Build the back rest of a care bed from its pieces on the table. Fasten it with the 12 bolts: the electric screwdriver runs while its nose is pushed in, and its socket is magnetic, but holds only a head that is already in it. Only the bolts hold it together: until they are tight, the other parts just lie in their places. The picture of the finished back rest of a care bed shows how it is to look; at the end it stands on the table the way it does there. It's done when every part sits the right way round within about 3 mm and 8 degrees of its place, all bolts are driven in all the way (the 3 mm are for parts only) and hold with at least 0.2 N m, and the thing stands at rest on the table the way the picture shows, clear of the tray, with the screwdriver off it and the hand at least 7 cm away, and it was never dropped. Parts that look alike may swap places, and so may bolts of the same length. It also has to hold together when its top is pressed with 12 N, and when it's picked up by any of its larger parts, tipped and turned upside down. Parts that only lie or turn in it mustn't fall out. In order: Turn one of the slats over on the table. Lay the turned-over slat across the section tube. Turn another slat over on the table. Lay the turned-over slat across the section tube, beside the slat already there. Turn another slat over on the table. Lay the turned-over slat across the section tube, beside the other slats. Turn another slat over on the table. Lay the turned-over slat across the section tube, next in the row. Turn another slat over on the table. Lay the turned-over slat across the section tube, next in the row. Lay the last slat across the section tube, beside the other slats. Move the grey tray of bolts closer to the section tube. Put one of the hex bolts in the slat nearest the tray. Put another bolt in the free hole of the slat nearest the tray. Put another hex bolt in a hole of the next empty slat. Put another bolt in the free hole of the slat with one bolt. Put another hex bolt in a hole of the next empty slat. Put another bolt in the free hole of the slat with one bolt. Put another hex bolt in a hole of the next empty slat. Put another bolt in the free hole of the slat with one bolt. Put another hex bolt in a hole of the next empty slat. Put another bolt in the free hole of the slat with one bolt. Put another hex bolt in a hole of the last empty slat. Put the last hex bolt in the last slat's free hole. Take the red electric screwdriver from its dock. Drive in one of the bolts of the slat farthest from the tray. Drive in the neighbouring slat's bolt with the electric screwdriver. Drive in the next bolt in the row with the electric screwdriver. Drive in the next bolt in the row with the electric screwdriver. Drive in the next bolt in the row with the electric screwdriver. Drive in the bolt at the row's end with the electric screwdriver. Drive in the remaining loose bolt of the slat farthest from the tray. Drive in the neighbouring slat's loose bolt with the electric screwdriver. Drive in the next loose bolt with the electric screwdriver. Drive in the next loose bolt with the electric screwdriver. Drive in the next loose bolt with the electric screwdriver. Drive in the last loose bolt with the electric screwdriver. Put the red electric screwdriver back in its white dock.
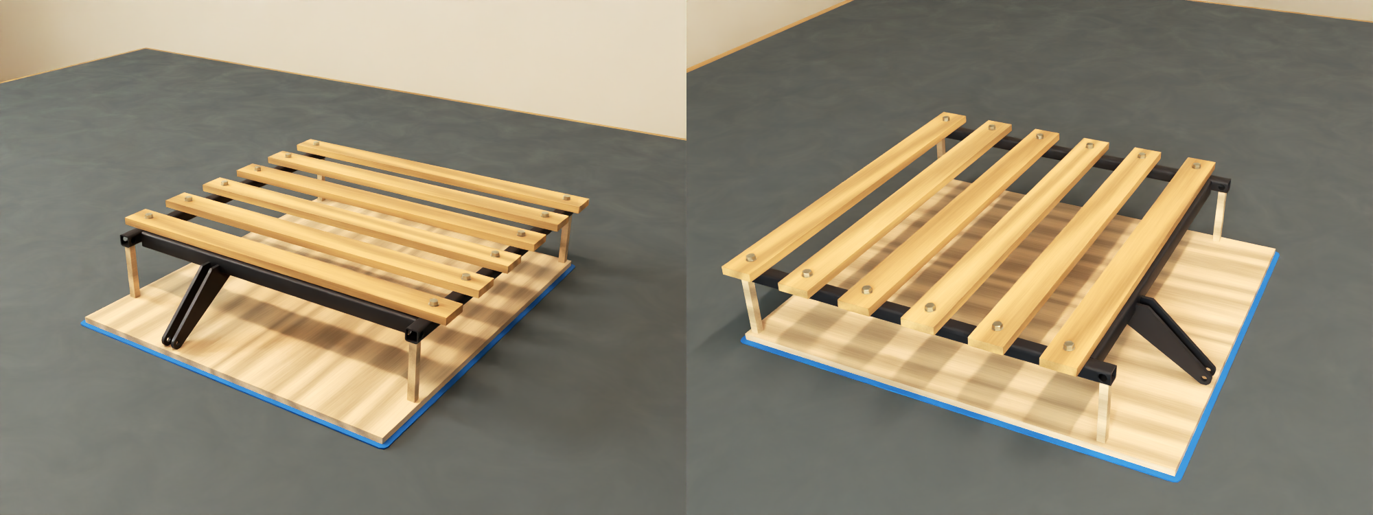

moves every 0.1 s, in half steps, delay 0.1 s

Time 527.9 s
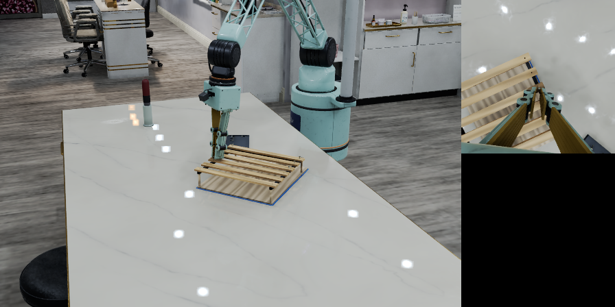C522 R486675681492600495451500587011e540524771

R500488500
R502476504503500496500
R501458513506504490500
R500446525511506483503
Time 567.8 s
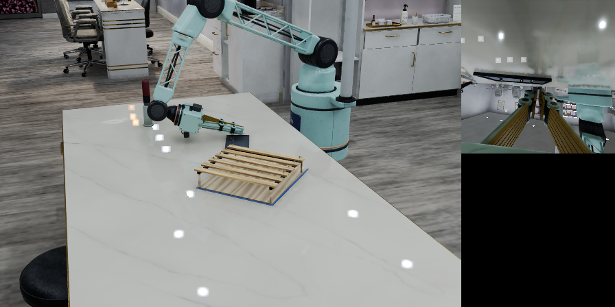C522 R504686775596528507495494600005e473562802

R493426479497474520500
R493424474497472520500
R493424470494472519500
R494424464493474517500
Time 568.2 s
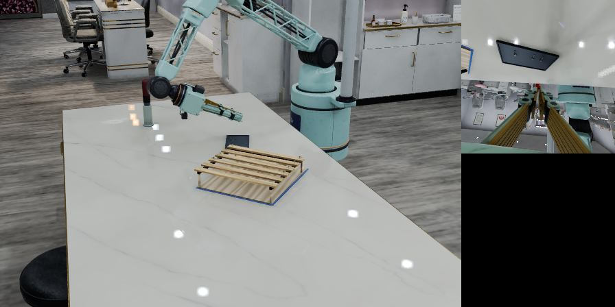C522 R503670770587544522478494597005e487544798

R493424458492474518500
R491430450492474518500
R488436445492474518500
R487444439491474516500
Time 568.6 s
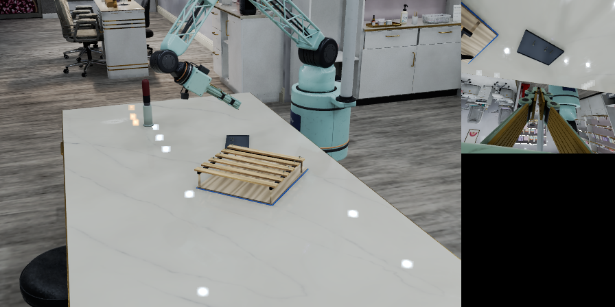C522 R501654760573558535460496592005e503530793

R488450432489474517500
R486462428486476517500
R480470426486476517500
R477480421485476518500
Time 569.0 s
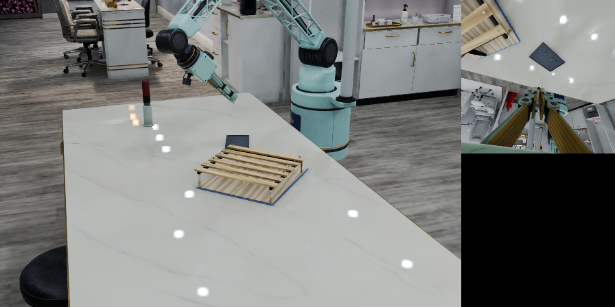C522 R497643745557571542443497582005e516525787

R481488415482476517500
R481494415482476517500
R479500416482476517500
R481506415479476516500
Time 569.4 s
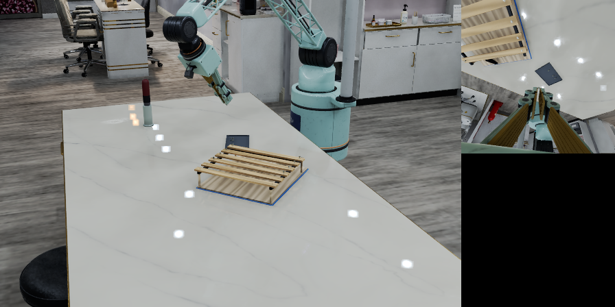C522 R492640727540581542429498571005e523526780

R480512413476476515500
R476518415476476515500
R474524419475476513500
R477528421475476513500
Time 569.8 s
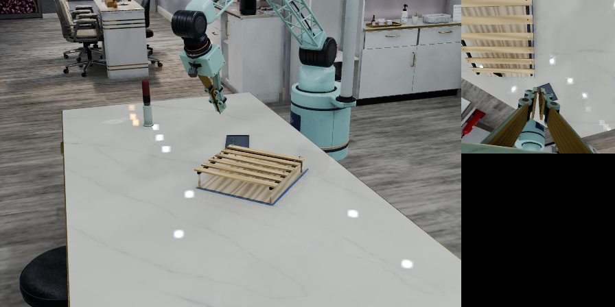C522 R487642708524590535417500556005e528529773

R480528422473476513500
R484532420473476513500
R483536423472476511500
R482542425471476509500
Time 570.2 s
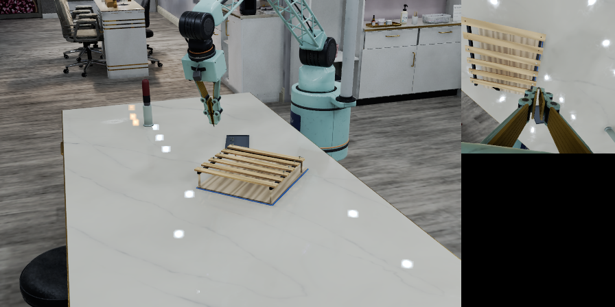C522 R483648691512597523408502540005e531532769

R479544425469476510500
R478548426468476508500
R477550428470478507500
R482552437471480505500
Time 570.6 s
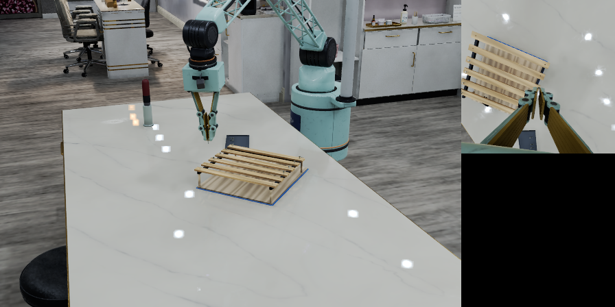C522 R478657674504600506402503521005e532534766

R487550448472482504500
R492540468479488503500
R497528486488494502500
R499516494
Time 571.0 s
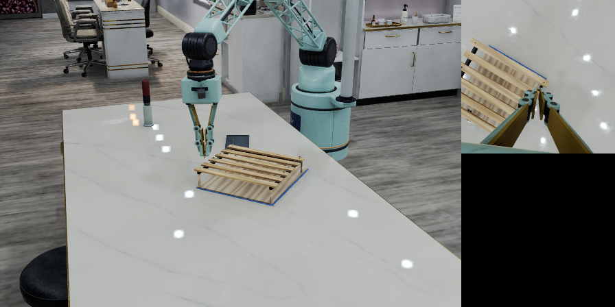C522 R476666665502600492401503510005e530537765

hold
R498504501500498500500
hold
hold
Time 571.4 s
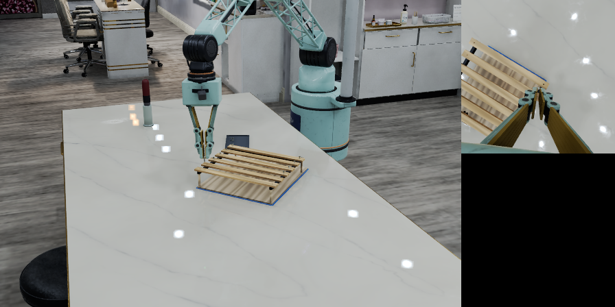C522 R476668664502600490400502508005e530536766

hold
R500500500
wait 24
R502502504
R503504510
R502506517
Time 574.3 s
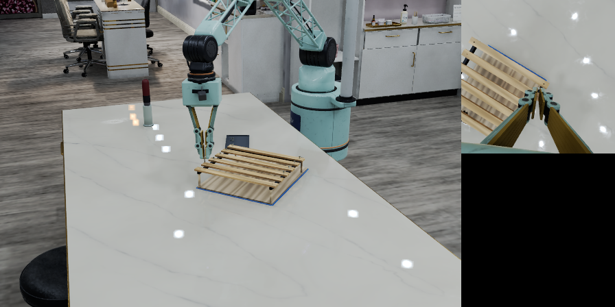C522 R476668665502600491400503508005e530536766

R502508524
R503508526
R503508526
R503510521
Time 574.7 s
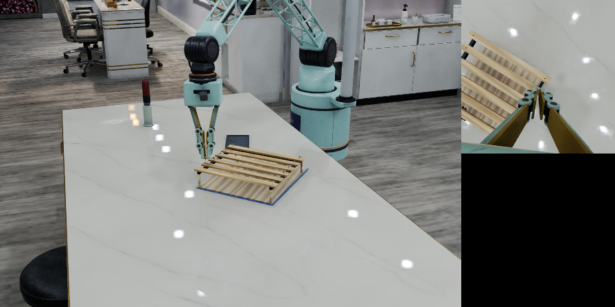C522 R477670670501599490400502508005e531533768

R502510512
R503508505
R501506502
R501504502
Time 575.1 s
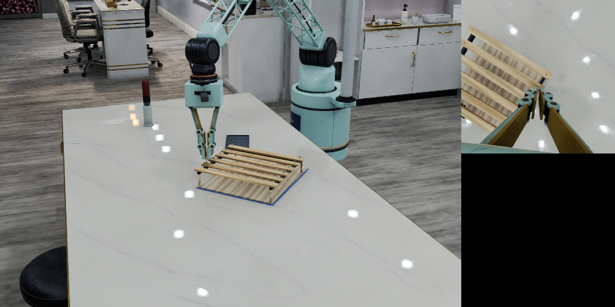C522 R477672672502600490400502508005e531531769

R501502502
hold
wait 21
R499502498
R499504498
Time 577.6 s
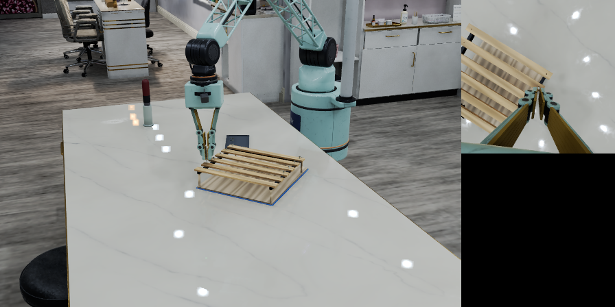C522 R477672672502600490400502508005e531532769

R501506497
R502506499
hold
hold
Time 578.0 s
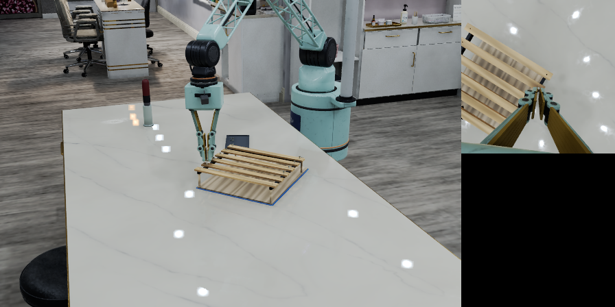C522 R477673672502600491400503508005e530532769

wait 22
R501502502
R502502504
R501504502
hold
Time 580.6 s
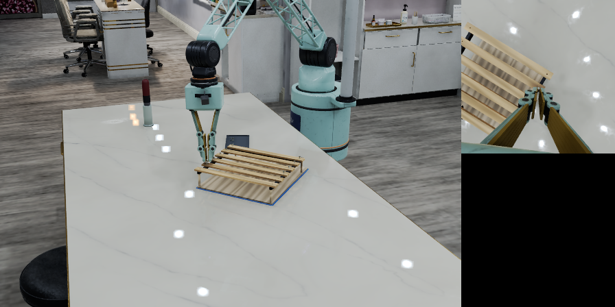C522 R478674672502600491400503508005e530532769

R500504500
R500502500
R497502499
hold
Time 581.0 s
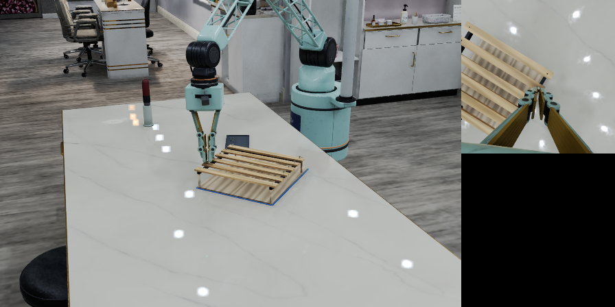C522 R478674672502600491400503508005e530532769

R498502501
hold
R500500500
hold
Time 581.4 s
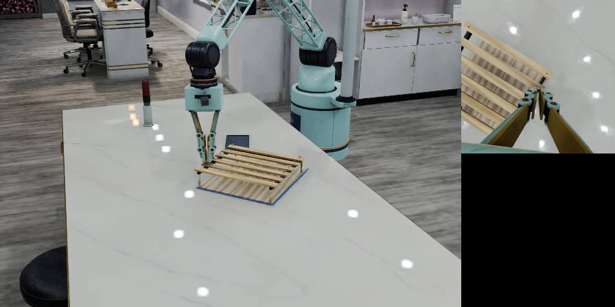C522 R477675673502600490400503508005e530533769

hold
hold
hold
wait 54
R502500499500502500514
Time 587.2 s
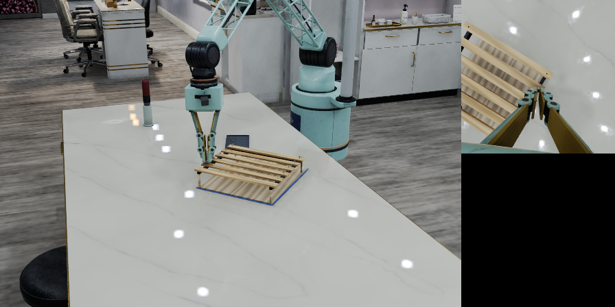C522 R477675673502600491400503508005e530533769

R502498499500502500505
hold
hold
hold
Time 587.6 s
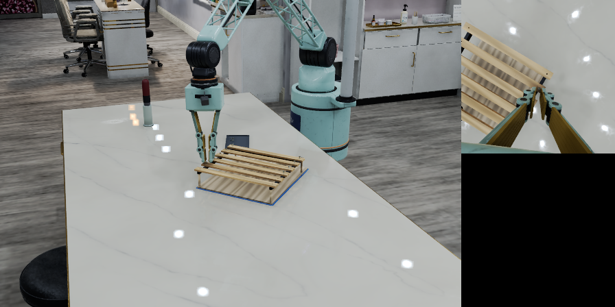C522 R478674672502600490400502509011e530532769

R500496500500498500500
R501488502
R500468504504494500500
R500446509511488499503
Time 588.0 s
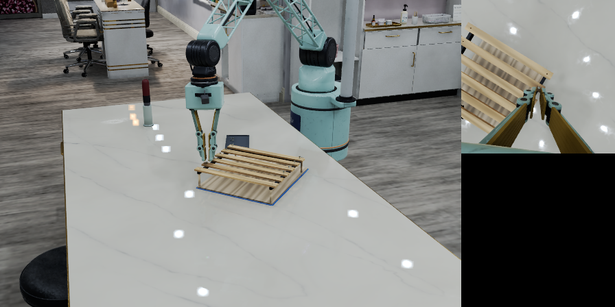C522 R478672673502600491400502508011e531532769

R501432511518482499500
R504426511523476501500
R508426519524474503500
R509426529526474502500
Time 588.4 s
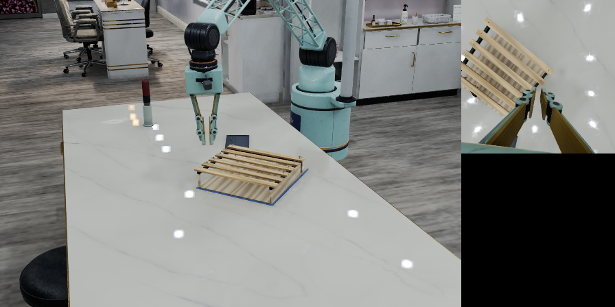C522 R478657675502600503400502493014e533531768

R512428539527474503500
R514438547526474506500
R517444557526474506500
R518452563527474508500
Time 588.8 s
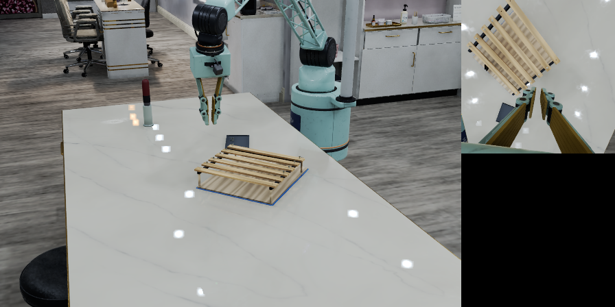C522 R481642684496598519404501474014e538528768

R522468570528474510500
R524476578526474511500
R523494579525474512500
R521506580525474512500
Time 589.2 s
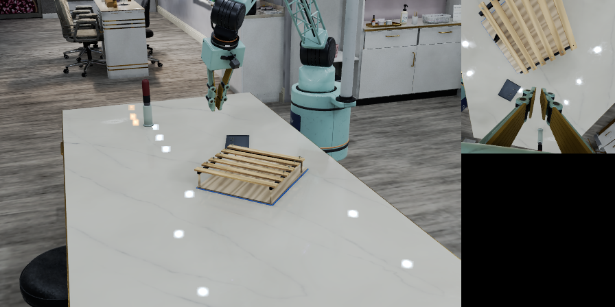C522 R485636700483593533411500455014e546519772

R520516578526474513500
R518520579524474514500
R520526578522474515500
R521532575522474515500
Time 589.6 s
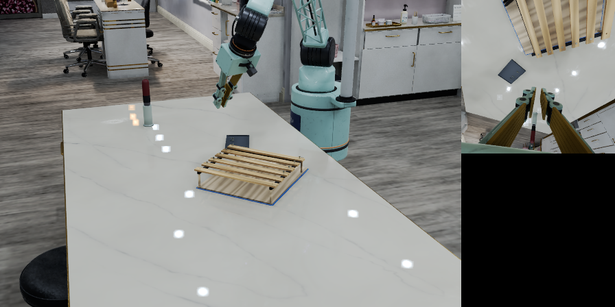C522 R489640718467584542422500438014e556511777

R521538571520476516500
R518544566519476517500
R516546562517474518500
R518550561517474518500
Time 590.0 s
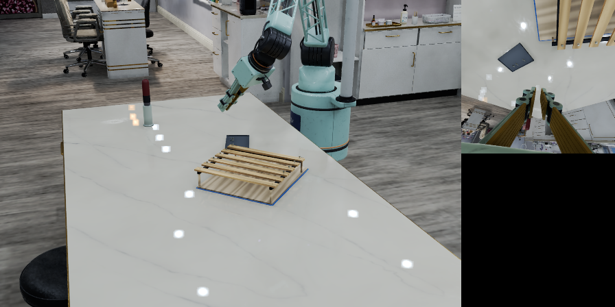C522 R493649733448573544435500424014e564507778

R518550563515476519500
R518550561513476520500
R518550561513474520500
R518552558512474521500
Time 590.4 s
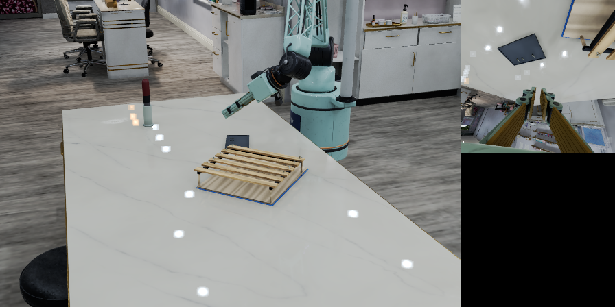C522 R497660746429559539452499413014e571509774

R517556559512476521500
R516556558510476522500
R515560553510476522500
R516560550507478521500
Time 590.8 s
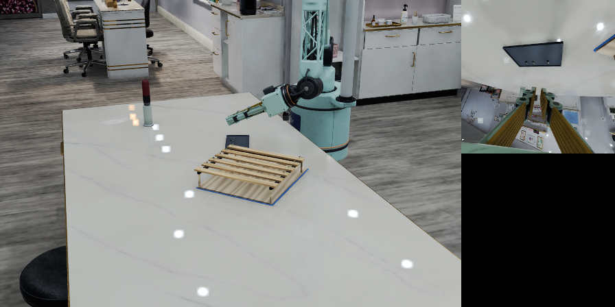C522 R500672759413542526470499405014e577518763

R513560545506480519500
R510556540505482518500
R507546530503486514500
R506532519502494508500
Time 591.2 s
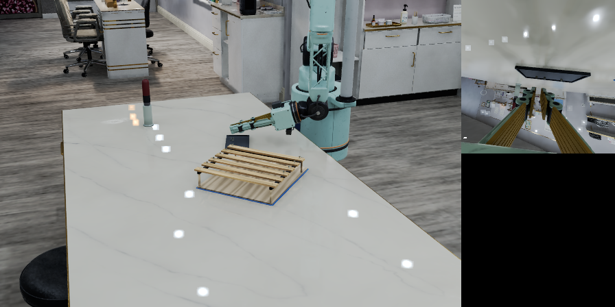C522 R503685768405528513487499401014e581540745

R503518510502498504500
hold
hold
hold
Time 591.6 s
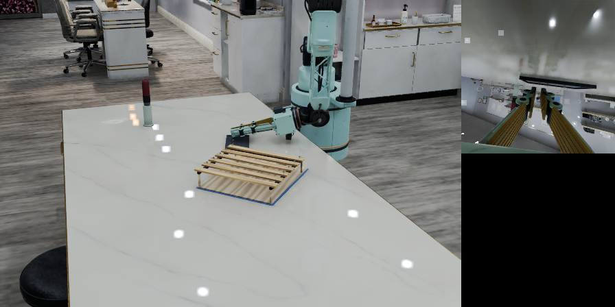C522 R503688770404525510489499401014e581551738

hold
hold
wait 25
R500500500500500500497
R500504500500502500500
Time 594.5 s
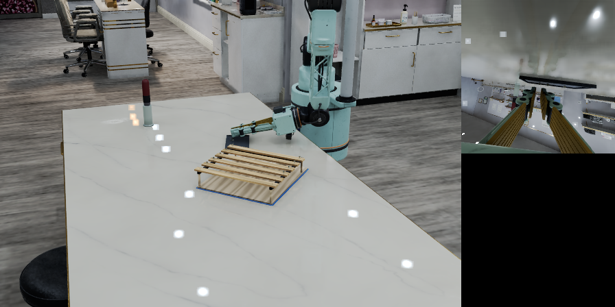C522 R503688770404525511489499401014e581550739

R499512498500504500500
R499514498
R500510500
R500508500
